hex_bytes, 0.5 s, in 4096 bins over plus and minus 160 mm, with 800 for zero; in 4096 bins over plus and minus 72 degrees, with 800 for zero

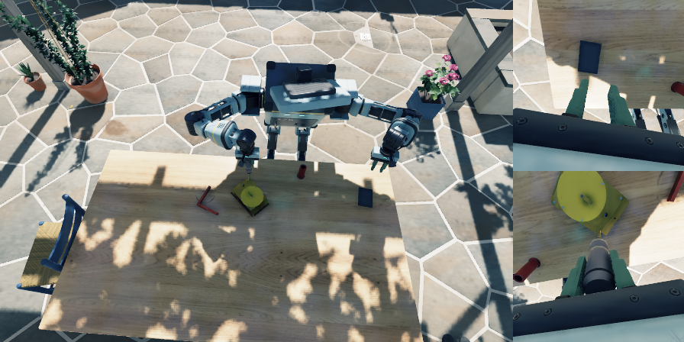R -37 1178 726, 2 100 1, -100 2 6, 34. L 590 1147 680, -1 99 -15, -96 3 29, 30. Base. Camera 2187, 0 86 50, 100 0 0

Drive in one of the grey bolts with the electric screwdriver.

7F17EA80B800800800C7B800800800800800800B9C800800800
